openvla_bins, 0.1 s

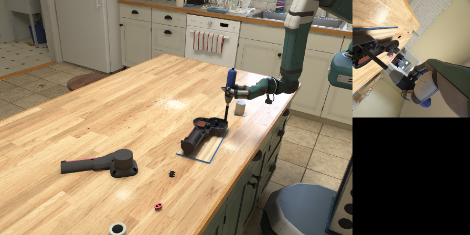R 212 -111 1183, -93 -20 32, -37 41 -83, 26, tips 16 24 124, 24 65 125, 7 66 125. Base. Camera 653, 4 -88 -47

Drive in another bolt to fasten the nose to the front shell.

128 127 128 128 128 128 30 128 128 128 128 128 128 128 128 128 128 128 128
